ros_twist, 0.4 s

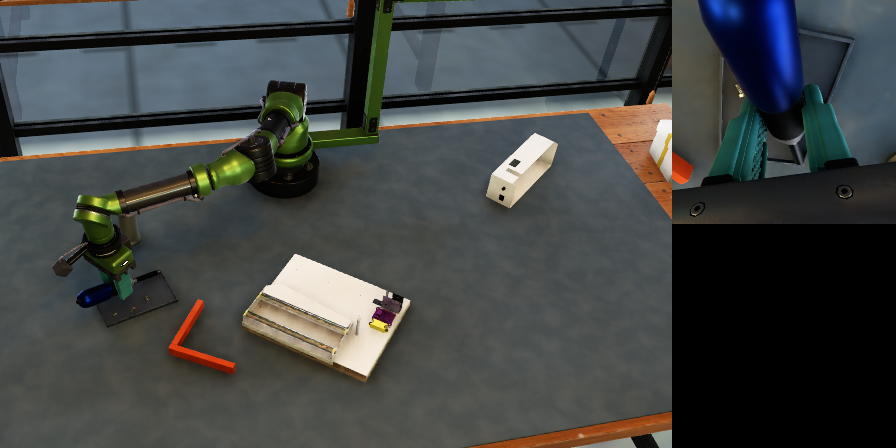R 345 -396 46, -8 9 -99, -77 -64 0, 29. Camera 1477 -307 1243, -70 21 -68, 23 97 7

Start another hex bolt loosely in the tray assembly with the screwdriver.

twist: {linear: {x: 0.014, y: -0.032, z: 0.010}, angular: {x: 0.00, y: 0.00, z: 0.00}}
gripper: {position: 0.020}
